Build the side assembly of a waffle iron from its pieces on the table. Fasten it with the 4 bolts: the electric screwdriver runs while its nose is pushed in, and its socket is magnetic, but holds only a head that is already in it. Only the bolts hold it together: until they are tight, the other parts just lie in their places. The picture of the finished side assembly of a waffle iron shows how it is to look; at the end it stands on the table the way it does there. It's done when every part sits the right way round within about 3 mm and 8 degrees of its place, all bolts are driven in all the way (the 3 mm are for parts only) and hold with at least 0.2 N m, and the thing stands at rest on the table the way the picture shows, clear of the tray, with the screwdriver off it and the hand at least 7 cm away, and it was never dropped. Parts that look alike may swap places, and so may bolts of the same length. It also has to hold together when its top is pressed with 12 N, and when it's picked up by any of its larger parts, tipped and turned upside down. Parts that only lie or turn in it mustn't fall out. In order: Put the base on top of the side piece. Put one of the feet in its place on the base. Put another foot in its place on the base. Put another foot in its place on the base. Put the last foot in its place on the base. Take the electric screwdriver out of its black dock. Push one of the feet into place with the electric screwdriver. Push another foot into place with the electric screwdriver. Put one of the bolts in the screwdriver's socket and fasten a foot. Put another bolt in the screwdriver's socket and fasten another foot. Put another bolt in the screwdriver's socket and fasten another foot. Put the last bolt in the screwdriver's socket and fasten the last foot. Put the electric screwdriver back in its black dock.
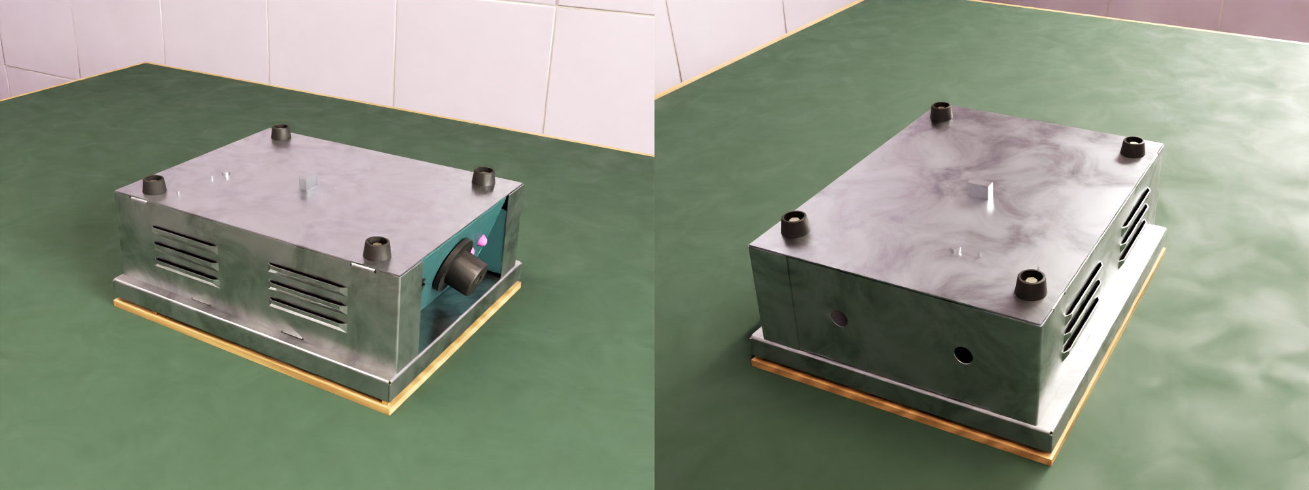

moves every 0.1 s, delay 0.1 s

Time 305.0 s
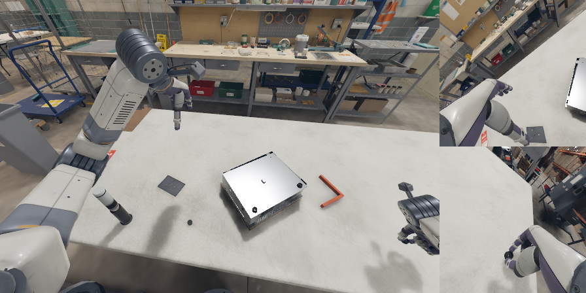C544 R665656297500600500595500469006t515531624i516561625m507544566r490542559l479541554e630595223 L469570361501600500486500401096t515512623i521394624m504394625r487393622l472396602e411580317

hold
hold
hold
hold
hold
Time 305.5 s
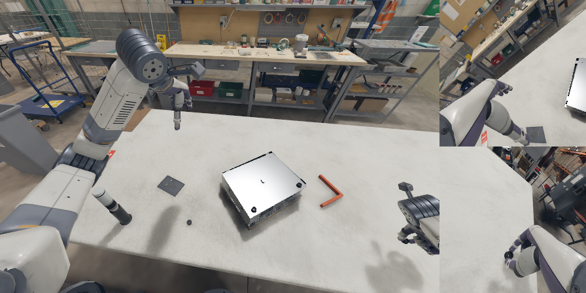C544 R664656297500600500595500469006t515531624i516561625m507544566r490542559l479541554e629595223 L469570361500600500486500401096t515512623i521394624m504394625r487393622l472396602e410580317

hold
hold
hold
hold
hold
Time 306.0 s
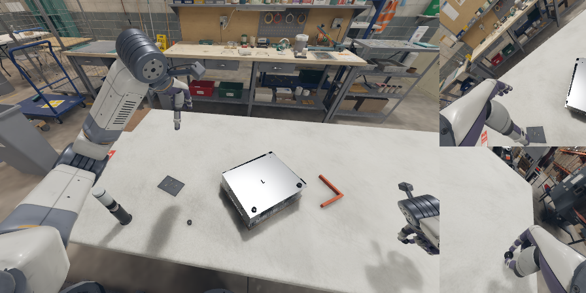C544 R664656297500600500595500469006t515531624i516561625m507544566r490542559l479541554e629595223 L469570361500600500486500401096t515512623i521394624m504394625r487393622l472396602e410580317

hold
hold
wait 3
R497494503500498500500
R492485507500495500500
R482477516500489500500
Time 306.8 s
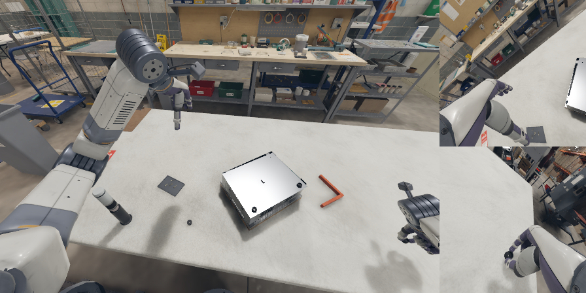C544 R663654298500600500596500471006t515531624i516561625m507544566r490542559l479541554e630594223 L469570361500600500486500401096t515512623i521394624m504394625r487393622l472396602e410580317

R471474526500482500500
R462476534500476500500
R460480537500474500500
R458485537500474500500
R458487537500473500500t501505499
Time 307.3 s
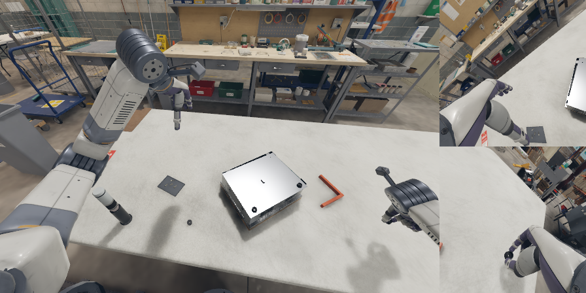C544 R646643313501600500600499508006t515531624i516561625m507544566r490542559l479541554e630594228 L469570361500600500486500401096t515512623i521394624m504394625r487393622l472396602e410580317

R457488537500473501500
R459488536500473501500e497503519
R457490537501473501500
R457491538501472500500
R456493538501472500500
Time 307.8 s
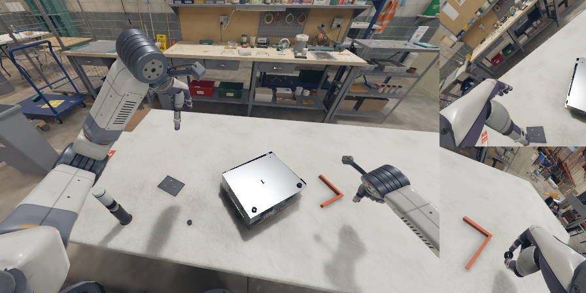C544 R625638331500600500586500552006t515531624i516561625m507544566r490542559l479541554e627597238 L469570361500600500486500401096t515512623i521394624m504394625r487393622l472396602e410580317

R457493538500473500500
R456494538500473501500
R457495538500473501500t500504499
R457495537501472500500
R457495537501473500500
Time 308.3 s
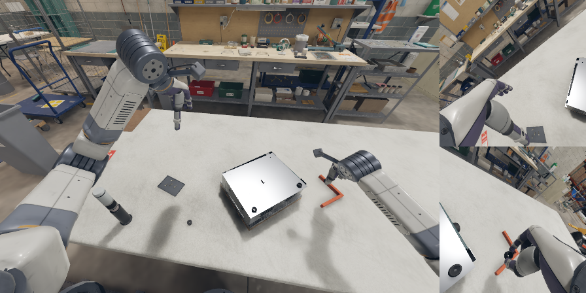C544 R604635349500600500554500584006t515531624i516561625m507544566r490542559l479541554e621601252 L469570361500600500486500401096t515512623i521394624m504394625r487393622l472396602e410580317

R457496538501473500500
R456498539500473501500
R456499538500472501500e483497534
R456499538501472500500
R456500537501472500500
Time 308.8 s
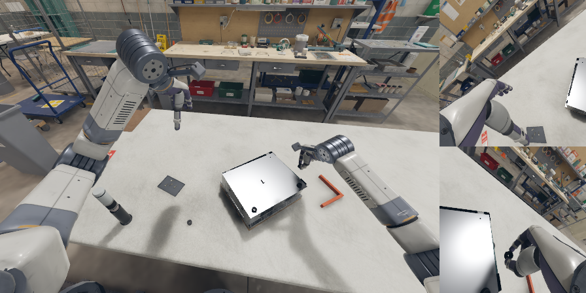C544 R583634368500600500510500599006t515531624i516561625m507544566r490542559l479541554e613601269 L469570361500600500486500401096t515512623i521394624m504394625r487393622l472396602e410580317

R456502537501472500500
R459504535500474501500
R463506532500477501500
R471509525500482500500
R479510519501487500500
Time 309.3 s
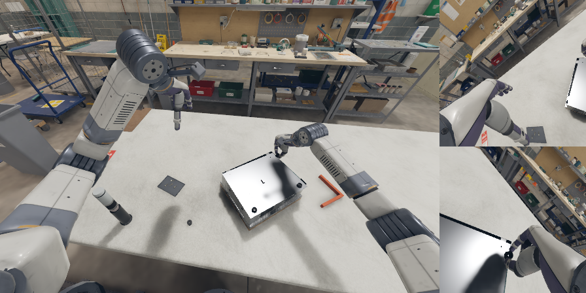C544 R564636384500600499469500595006t515531624i516561625m507544566r490542559l479541554e600598285 L469570361500600500486500401096t515512623i521394624m504394625r487393622l472396602e410580317

R488509511501492500500
hold
hold
hold
hold
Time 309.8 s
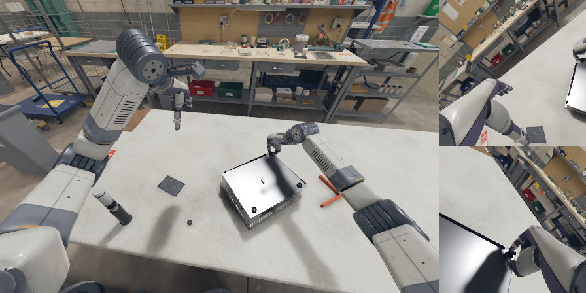C544 R561638387500600500463500593006t515531624i516561625m507544566r490542559l479541554e596598287 L469570361500600500486500401096t515512623i521394624m504394625r487393622l472396602e410580317

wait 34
R500501500
R500503500
R501505500
R501506500
R501507501
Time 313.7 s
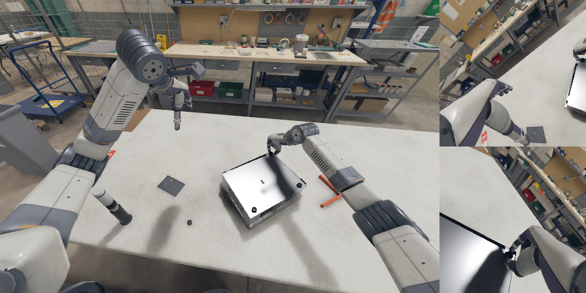C544 R561639387500600500463500593006t515531624i516561625m507544566r490542559l479541554e596598287 L469570361500600500486500401096t515512623i521394624m504394625r487393622l472396602e410580317

R500507501
R500506501
R500504500
R500503500
R500503499
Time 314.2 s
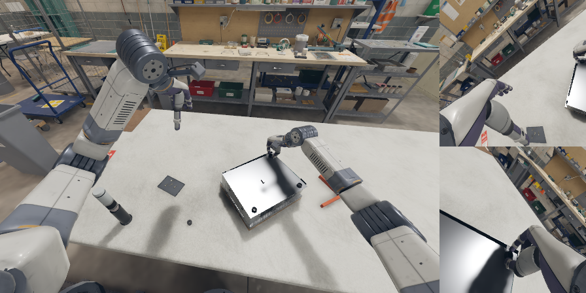C544 R561642387500600500463500593006t515531624i516561625m507544566r490542559l479541554e596599287 L469570361500600500486500401096t515512623i521394624m504394625r487393622l472396602e410580317

R500503500
R500503500
R500503500
R500500500
hold
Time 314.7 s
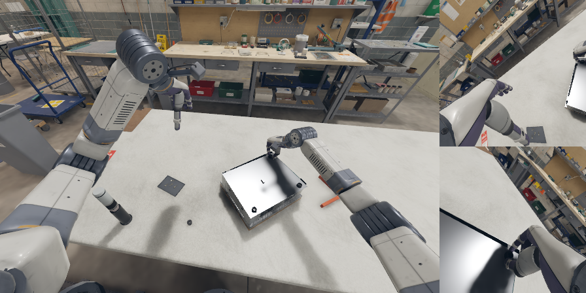C544 R561643387500600501463499593006t515531624i516560625m507544566r490542559l478540554e595599287 L469570361500600500486500401096t515512623i521394624m504394625r487393622l472396602e410580317

Rt500505499i500496499
hold
hold
hold
Ri501496499
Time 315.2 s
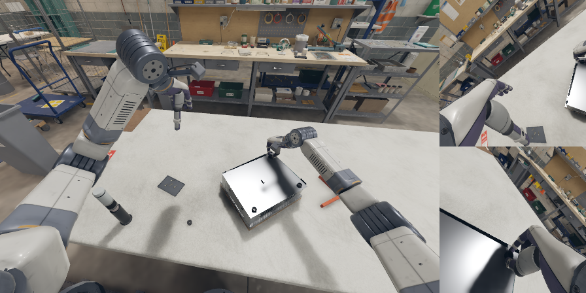C544 R561643387500600500463500593003t515533624i516559625m506544566r490542559l479540554e595599287 L469570361500600500486500401096t515512623i521394624m504394625r487393622l472396602e410580317

hold
hold
hold
hold
hold
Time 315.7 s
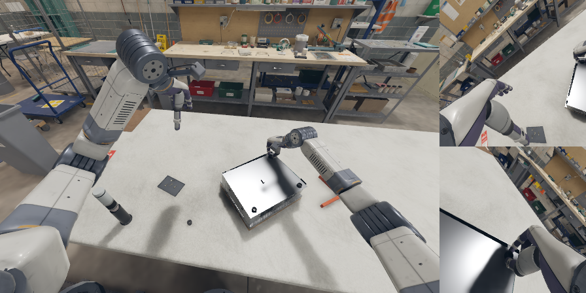C544 R561643387500600500463500593003t515533624i516559625m506544566r490542559l479540554e595599287 L469570361500600500486500401096t515512623i521394624m504394625r487393622l472396602e410580317

hold
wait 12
Rt501504499
hold
hold
hold
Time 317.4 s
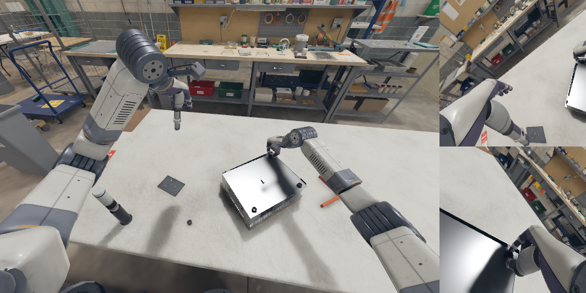C544 R561643387500600500463500593003t515533624i516559625m506544566r490542559l479540554e595599287 L469570361500600500486500401096t515512623i521394624m504394625r487393622l472396602e410580317

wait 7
Rt500502500i500498500
Rt500499500i500501500
Rt500498500i500502500
Rt500496500i500504500
Rt500493500i499508500m500500502r500500502l500500502
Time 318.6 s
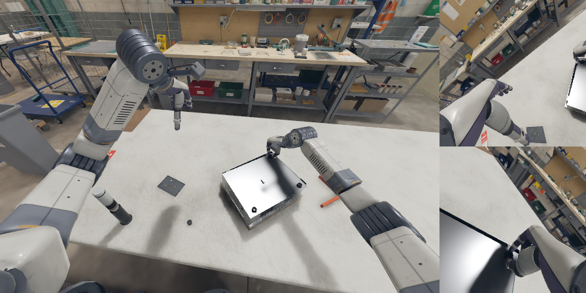C544 R561643387500600500463500593006t515531624i516561625m506544566r490542559l479540554e595599287 L469570361500600500486500401096t515512623i521394624m504394625r487393622l472396602e410580317

Rt500495500m500500505r500498503l500500503
Rm500500506r500498504
Rm500500505r501498503
Rr500500502l500500502
R500499500r500500502
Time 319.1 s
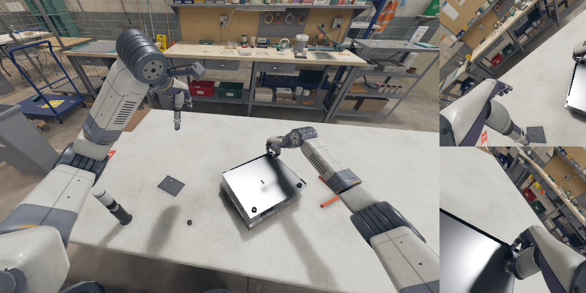C544 R561643387500600500463500593015t515526624i515568625m507544573r490540564l479540557e595599287 L469570361500600500486500401096t515512623i521394624m504394625r487393622l472396602e410580317

R500497500m500500501r500501502l500499503
R500494500
R500491500r500500501
R500489500
R500490500
R500493500
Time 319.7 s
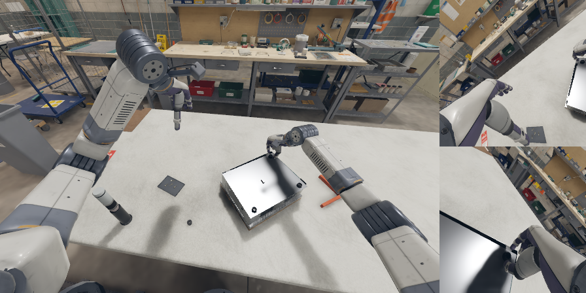C544 R561639387500600500463500593015t515526624i515568625m507543574r490540566l479539560e596598287 L469570361500600500486500401096t515512623i521394624m504394625r487393622l472396602e410580317

R500497500
hold
hold
R500500500
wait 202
R504492496501499501500
R509483491502498501500
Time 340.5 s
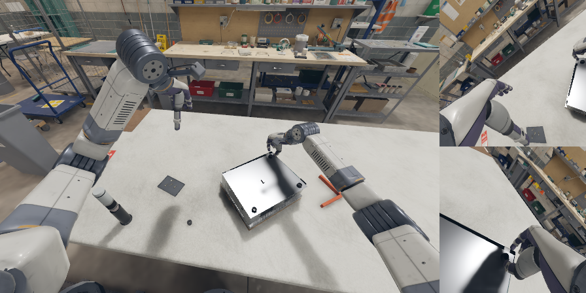C544 R561638387500600500463500593015t515526624i515568625m507543574r490540566l479539560e597598287 L469570361500600500486500401096t515512623i521394624m504394625r487393622l472396602e410580317

R519475483503496502500
R527472475505494504500
R534472469506493505500
R537474465506492505500
R537477464506492505500
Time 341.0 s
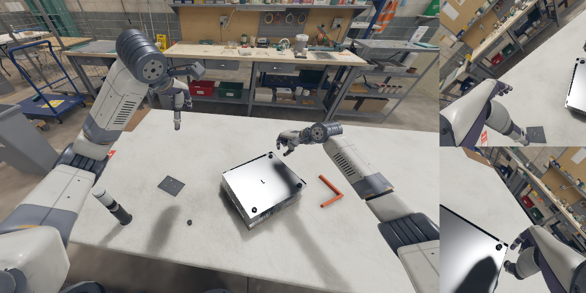C544 R573626377494600508456490589015t515526624i515568625m507543574r490540566l479539560e612597274 L469570361500600500486500401096t515512623i521394624m504394625r487393622l472396602e410580317

R537479463506491506500
R536480462507491506500
R537480461507491506500
R537481462506492505500
R538481462506492505500
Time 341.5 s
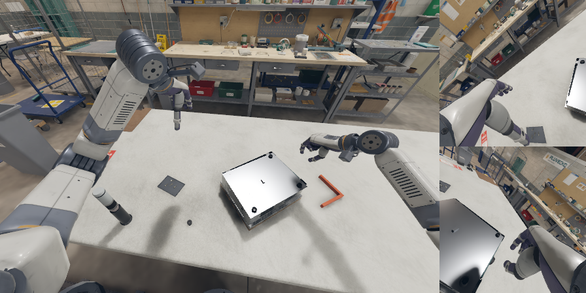C544 R590616359484597518445476580015t515526624i515568625m507543574r490540566l479539560e626593252 L469570361500600500486500401096t515512623i521394624m504394625r487393622l472396602e410580317

R537482463506492506500
R537483463506492506500
R537483462506492506500
R537483462506491505500
R536483462506491505500
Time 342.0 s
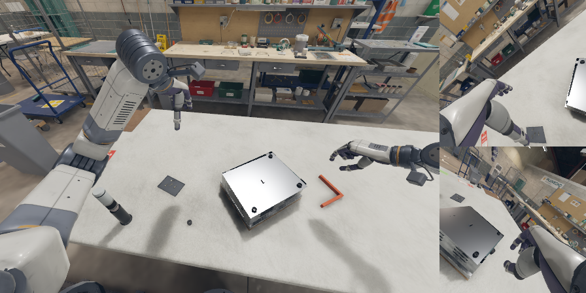C544 R607607341473593525438463569015t515526624i515568625m507543574r490540566l479539560e634586234 L469570361500600500486500401096t515512623i521394624m504394625r487393622l472396602e410580317

R536482463506492505500
R534483465506493505500
R530484468505493504500e502493482
R524487475504494504500
R519490481502496503500
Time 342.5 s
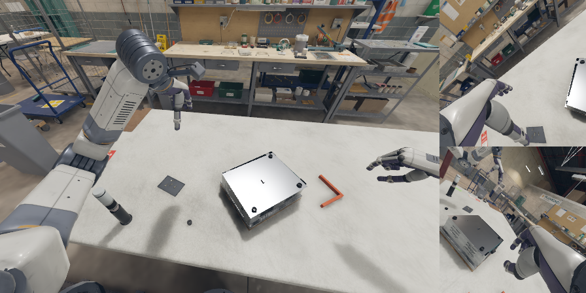C544 R623598325463588531433452556015t515526624i515568625m507543574r490540566l479539560e635583223 L469570361500600500486500401096t515512623i521394624m504394625r487393622l472396602e410580317

R511495490501498502500
hold
R501501499
hold
hold
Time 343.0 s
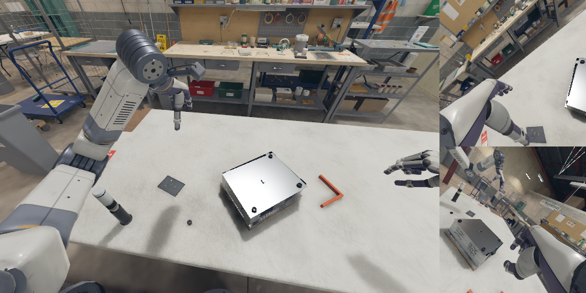C544 R627596321460586531432449553015t515526624i515568625m507543574r490540566l479539560e635583222 L469570361500600500486500401096t515512623i521394624m504394625r487393622l472396602e410580317

R500500500
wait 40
Li499500500m500513500r500505501
Li496500500m500539491r500528499l501515506
Li495500500m501556468r501560478l505546502
Li496500500m502546454r502558452l507563477
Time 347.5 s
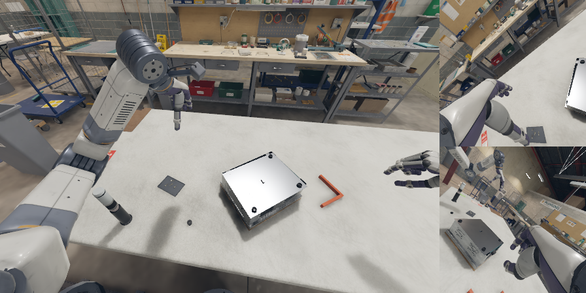C544 R627596321460586531432449553015t515526624i515568625m507543574r490540566l479539560e635583222 L469570361500600500486500401089t515512623i519395624m504422621r487413622l473405607e410580317

Lm502522460r504533448l506546454
Lr502507467l504518458
Ll500500480
Lr500500498l501500497
Lr500500499l500500498
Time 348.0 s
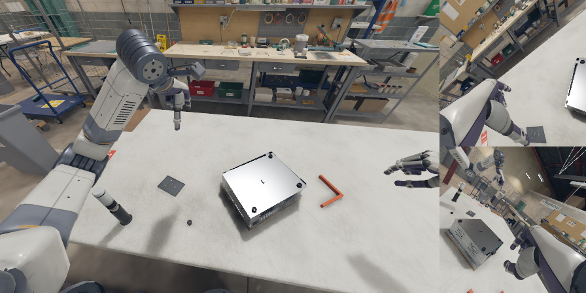C544 R627596321460586531432449553015t515526624i515568625m507543574r490540566l479539560e635583222 L469570361500600500486500401072t515512623i516395624m506456574r490460566l479462562e410580317

hold
Ll500499497
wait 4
B500493500
B500479500
B500462500
B500452500
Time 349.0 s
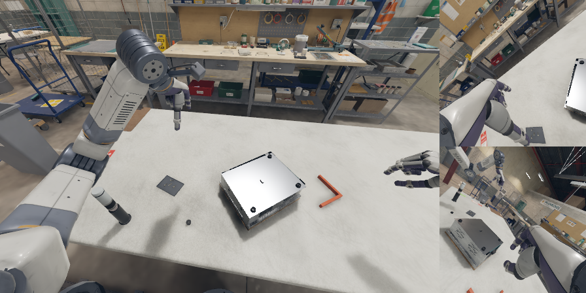C544 R627595321461587531432450554015t515526624i515568625m507543574r490540566l479539560e640583222 L469570361501600500486500401072t515512623i516395624m506456574r490460566l479461560e414580316

B500450500
B500456500
B500470500
hold
hold
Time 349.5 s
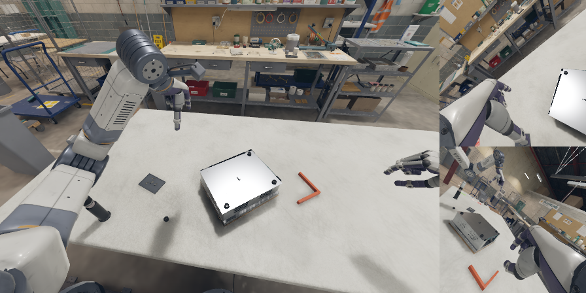C544 R626597321460586531433449553015t515526624i515568625m507543574r490540566l479539560e633583223 L468570361499600500486500401072t515512623i516395624m506456574r490460566l479461560e408580317

hold
hold
hold
hold
hold
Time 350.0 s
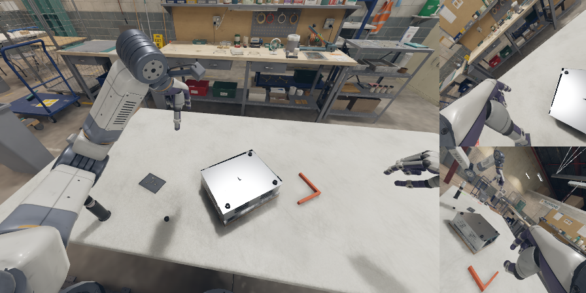C544 R627596321460586531432449553015t515526624i515568625m507543574r490540566l479539560e635583222 L469570361500600500486500401072t515512623i516395624m506456574r490460566l479461560e410580317

hold
hold
hold
hold
hold
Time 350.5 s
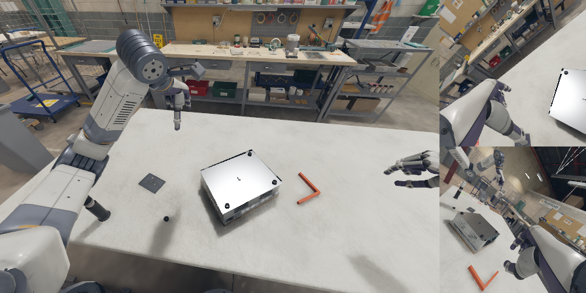C544 R627596321460586531432449553015t515526624i515568625m507543574r490540566l479539560e635583222 L469570361500600500486500401072t515512623i516395624m506456574r490460566l479461560e410580317

hold
hold
hold
hold
L500501499500501500500t500496501i499508501
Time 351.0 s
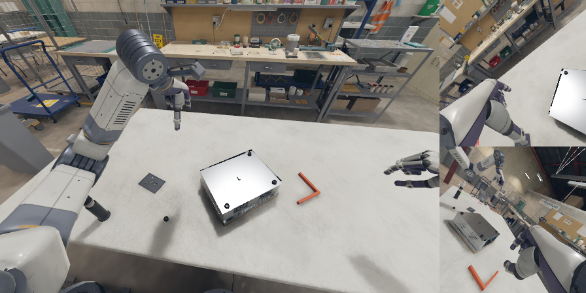C544 R627596321460586531432449553015t515526624i515568625m507543574r490540566l479539560e635583222 L469570361500600500486500401072t515512623i516395624m506456574r490460566l479461560e410580317

L497508495501505501500t500488501i499517501e487502493
L493518490502511502500t500488501i500516501e471502484
L488532484503518503500t500487500i500513500e453502471
L485542479503523503500t500488500i500513500
L484549476503525503500t500487500i500513500e450514453
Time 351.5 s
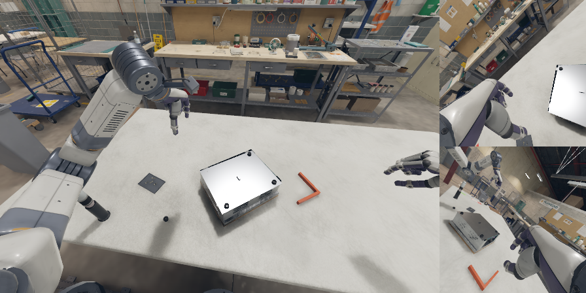C544 R627596321460586531432449553015t515526624i515568625m507543574r490540566l479539560e635583222 L466578357497600503470502405046t515497624i515415625m506456574r490460566l479461560e395581307

L485550476503525502500t500487500i500512500e458519451
L486550476504524502500t500489500i500510500
L486550476504523502500t500490500i500505500
L486549476503522503500t500491500i500503500
L485550476503522503500t500495499i501508498m500500499r500500499
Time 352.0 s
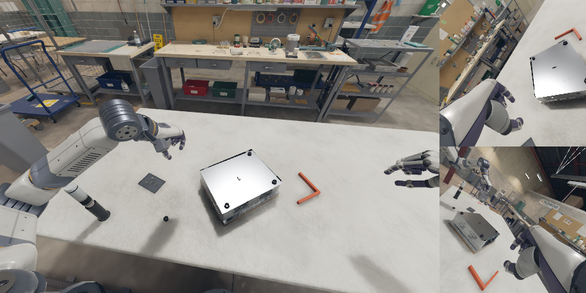C544 R627596321460586531432449553015t515526624i515568625m507543574r490540566l479539560e635583222 L459602346495599511434505425021t515479624i515430625m506456574r490460566l479461560e376586283

L486550477503522503500t501485496i502520495m500500497r500500497l500500497
L486551477503521503500t502477493i504526491m500500497l501500497
L486551477503521502500t501483495i502515495m500500497r500500497
L485551477503520502500t499510503i498483505m500500502r500500502l500500502
L484550478503520502500i497481506r500500502l500500502
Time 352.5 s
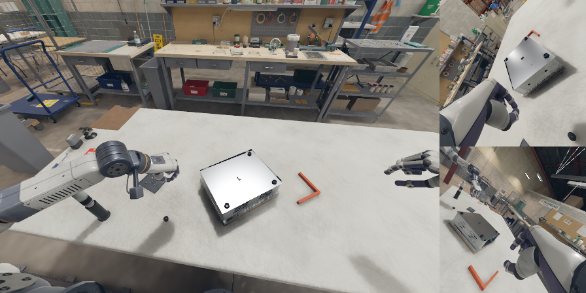C544 R627596321460586531432449553015t515526624i515568625m507543574r490540566l479539560e635583222 L452627334495598518412504453000t516462620i518450620m506456571r490460563l479461557e366578266

L484550478503519503500
L484550478503519503500m500500501r500500501l500500501
L485549479503518502500
L486546482502516502500
L488541485502514502500
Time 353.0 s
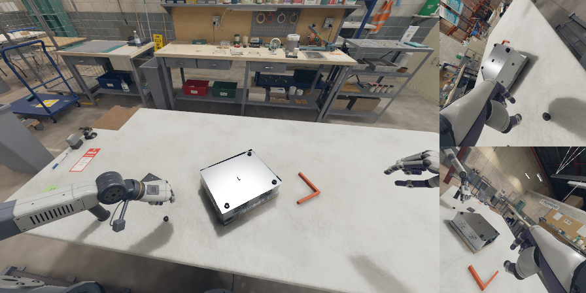C544 R627596321460586531432449553015t515526624i515568625m507543574r490540566l479539560e635583222 L445651324498597524401502483015t515474624i515432626m507456574r490460566l479461559e364575261

L492533489502510502500
L495525492501507501500
L498514496
L499505498500502500500
hold
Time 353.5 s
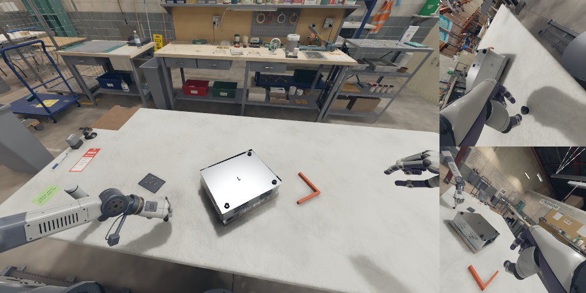C544 R627596321460586531432449553015t515526624i515568625m507543574r490540566l479539560e635583222 L442663320499597526400500496015t515475624i515432626m507456574r490460566l479461559e365579261

hold
hold
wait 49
L500501500502500500500
L499504499507500500500
L499507498514499501500
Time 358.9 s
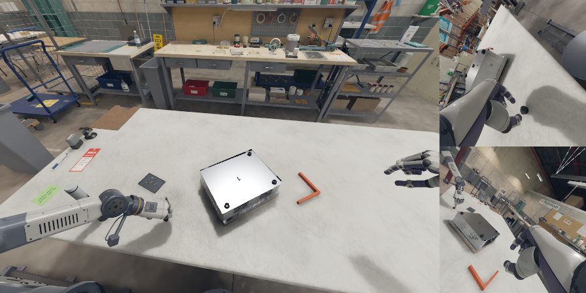C544 R627596321460586531432449553015t515526624i515568625m507543574r490540566l479539560e635583222 L442664320499596529400500497015t515475624i515432626m507456574r490460566l479461559e365578260

L499509497521500501500e498504481
L501509496524500500500
L501510496524500500500
L500511497521500500500
L498511499516500501500
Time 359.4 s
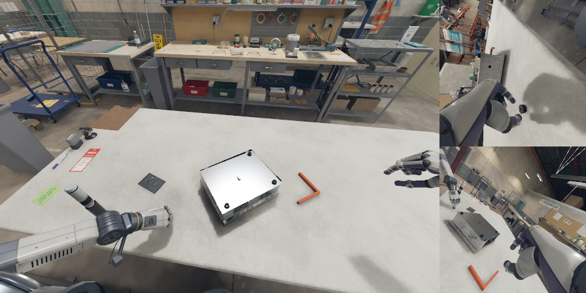C544 R627596321460586531432449553015t515526624i515568625m507543574r490540566l479539560e635583222 L442668320499579561400501496015t515475624i515432626m507456574r490460566l479461559e366586246

L498509500511500501500
hold
hold
L500500500
hold
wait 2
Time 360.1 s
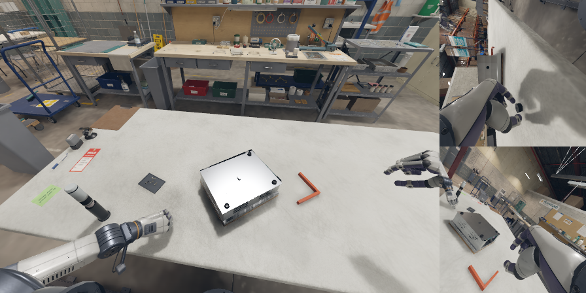C544 R627596321460586531432449553015t515526624i515568625m507543574r490540566l479539560e635583222 L442670320498573568400501497015t515475624i515432626m507456574r490460566l479461559e368591239

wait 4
L500502500
L500504500
L500504500
L500503500
L500503500
L500503500
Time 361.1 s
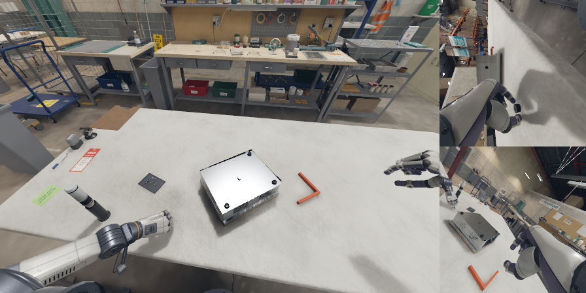C544 R627596321460586531432449553015t515526624i515568625m507543574r490540566l479539560e635583222 L441671320498573568400501497015t515475624i515432626m507456574r490460566l479461559e369592240

hold
L500500500
hold
Li500499500
hold
hold
hold
Li499499499
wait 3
Li500500501
Lt500496501i500503501
Lt500496500
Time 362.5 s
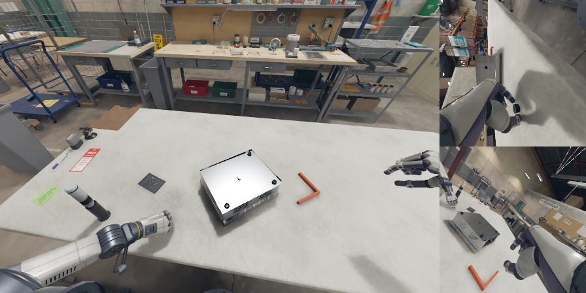C544 R627596321460586531432449553015t515526624i515568625m507543574r490540566l479539560e635583222 L442672320498573568400500497016t515474624i515431625m507456574r490460566l479461559e369592240

Lt500495500i500506500
Lt501496499i501505499
Lt501494498i501507498m500500497r500500498l500500498
Lt501494499r500500497l501500497
Lm500500497
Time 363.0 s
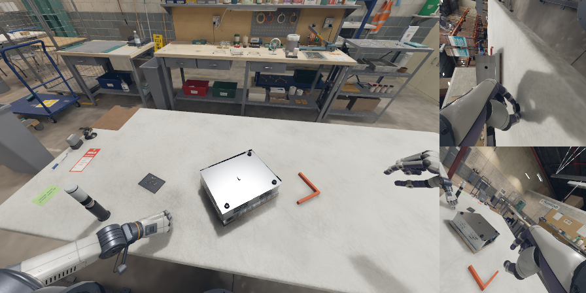C544 R627596321460586531432449553015t515526624i515568625m507543574r490540566l479539560e635583222 L442672320498573568400500497007t515469624i515437625m507456572r490460565l478461558e369592240

Lt500495499m500500497r500500497l501499498
Lm500500497r500500497l500500498
Lm500500497l500500498
Lm500500497r500499498l500499498
hold
